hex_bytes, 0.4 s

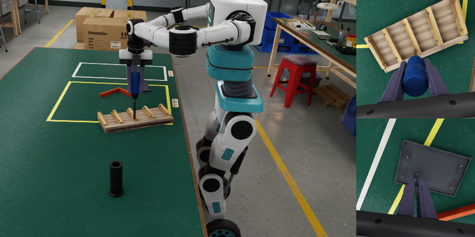R -198 691 1769, 0 100 0, 40 0 -92, 6. L -140 555 1310, -1 100 0, 98 1 17, 35. Base. Camera 724, 3 46 89, 100 -7 0

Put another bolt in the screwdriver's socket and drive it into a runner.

81A8088B9800800800F018027FB836800800800FF8800800800
